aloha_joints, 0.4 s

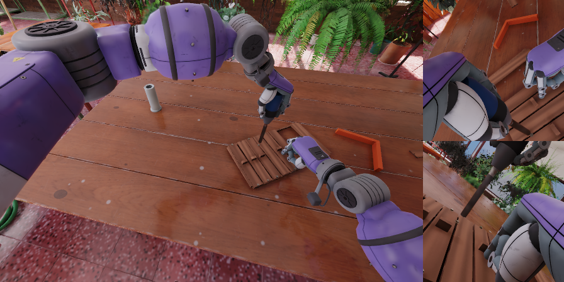R joints 38 40 -23 111 38 -27 2, 551 -147 27, 48 27 -84, 73 42 54, 0, tips 21 44 81, 17 47 124, 7 44 75, -10 40 66. L joints 121 21 -90 83 87 -54 4, 577 -62 157, 0 1 -100, -50 86 1, 27, tips 16 -27 124, 22 -69 125, 4 -69 125, -13 -65 122. Torso joints 358. Base. Head 13 50. Camera 182 17 472, 63 14 -77, 22 -97 0
[2.105, 0.360, -1.570, 1.456, 1.517, -0.937, 0.065, 0.28, 0.016, -0.027, 0.124, 0.022, -0.069, 0.125, 0.004, -0.069, 0.125, -0.013, -0.065, 0.122, 0.655, 0.702, -0.394, 1.932, 0.661, -0.479, 0.032, 0.00, 0.021, 0.044, 0.081, 0.017, 0.047, 0.124, 0.007, 0.044, 0.075, -0.010, 0.040, 0.066, 0.358, 0.000, 0.000, 0.000, 0.225, 0.874]

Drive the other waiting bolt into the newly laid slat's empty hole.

[2.091, 0.369, -1.576, 1.473, 1.499, -0.925, 0.076, 0.13, 0.019, -0.057, 0.113, 0.020, -0.051, 0.120, 0.005, -0.060, 0.121, -0.013, -0.065, 0.122, 0.654, 0.702, -0.394, 1.933, 0.660, -0.479, 0.032, 0.00, 0.021, 0.044, 0.081, 0.017, 0.048, 0.125, 0.007, 0.044, 0.074, -0.010, 0.040, 0.066, 0.358, 0.000, 0.000, 0.000, 0.223, 0.874]
